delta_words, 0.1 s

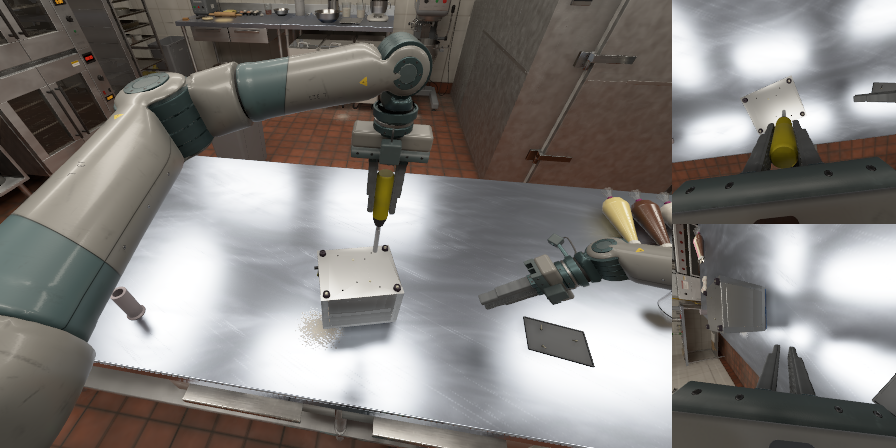R 375 638 388, -72 69 4, 69 72 -7, 15. L 91 379 450, 0 100 0, 99 0 -15, 32. Camera 754, 0 69 72, 100 0 0

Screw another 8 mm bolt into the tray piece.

R right 52 down 15 near 9 tipnear 16 cw 18 tipright 9 L right 3 up 2 away 2 tipaway 0 close 10
